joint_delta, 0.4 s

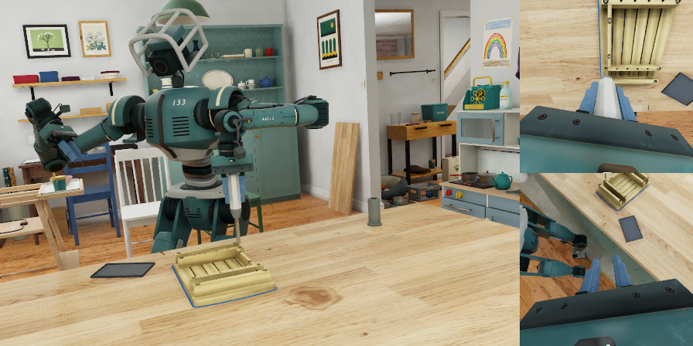R joints 46 52 -21 120 106 -96 135, 375 -173 303, 0 64 -77, 97 17 15, 24. L joints 71 81 -72 117 87 -91 -114, 372 373 180, 0 0 -100, 50 -86 0, 30. Torso joints 386. Base. Camera 1465 946 447, -90 -41 -16, -40 91 -8

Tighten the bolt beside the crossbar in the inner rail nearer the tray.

R499501501500500500499500 L490501495496497514496470 B500500500
